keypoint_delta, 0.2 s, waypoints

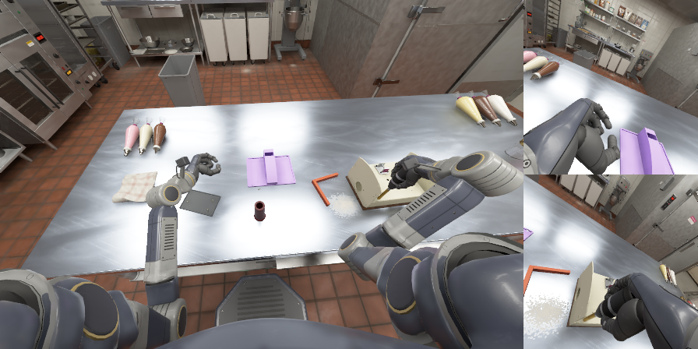R 444 469 322, 1 100 4, 26 -4 96, 26, tips 14 27 124, 24 68 125, 6 69 125, -10 43 56, -22 42 51. L -162 510 427, 75 50 43, 50 0 -87, 4, tips 18 -33 107, 18 -60 108, 7 -43 74, -10 -40 66, -21 -39 59. Base. Camera 674, 0 80 59, 100 0 0

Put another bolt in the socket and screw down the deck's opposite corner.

R500499500504499514496501486t504529489i497485496m499485494r500499501l500500500 L500500500497500504502500496t500499500i500500500m500500500r500500500l500500500 B500500500
